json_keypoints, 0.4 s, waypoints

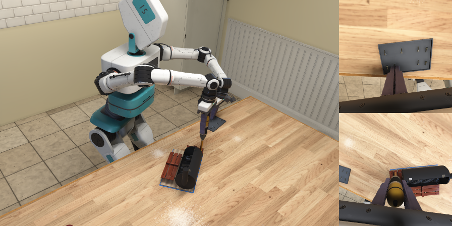R 542 -118 193, 0 0 -100, 0 -100 0, 36. L 459 257 17, -17 3 -98, -15 -99 0, 2. Base. Camera 935 -1310 1094, -37 75 -55, 88 48 6
{"right": {"points": [541.7, -117.7, 312.6, 542.1, -90.0, 192.5, 542.0, -146.0, 192.6]}, "left": {"points": [479.5, 253.9, 135.0, 457.0, 246.6, 16.9, 460.3, 268.2, 16.9]}, "base": [0.0, 0.0, 0.000]}

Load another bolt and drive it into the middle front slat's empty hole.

{"right": {"points": [542.6, -118.6, 308.6, 542.6, -96.1, 188.5, 542.5, -142.1, 188.7]}, "left": {"points": [478.9, 253.8, 131.2, 456.5, 247.1, 13.1, 459.5, 266.9, 13.1]}}
